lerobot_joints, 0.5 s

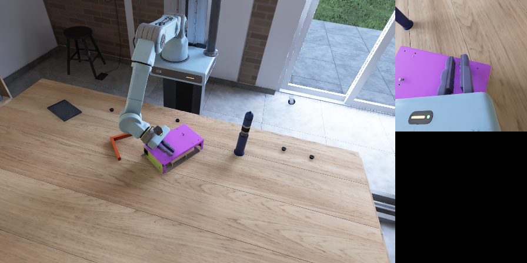R joints -6 72 -5 71 65 76 21, 712 204 92, 16 88 -45, 98 -18 0, 11. Torso joints 569. Base. Camera 1325 427 825, -71 -14 -69, -26 96 7
{"j1.pos": -5.5, "j2.pos": 71.6, "j3.pos": -4.5, "j4.pos": 71.5, "j5.pos": 65.4, "j6.pos": 75.5, "j7.pos": 20.7, "grip.pos": 15, "t1.pos": 569.5, "forward.pos": 0.0, "left.pos": 0.0, "turn_left.pos": 0.0}

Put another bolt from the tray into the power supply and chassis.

{"j1.pos": -5.1, "j2.pos": 70.5, "j3.pos": -5.2, "j4.pos": 71.5, "j5.pos": 61.9, "j6.pos": 77.2, "j7.pos": 21.2, "grip.pos": 15, "t1.pos": 569.4, "forward.pos": 0.0, "left.pos": 0.0, "turn_left.pos": 0.0}
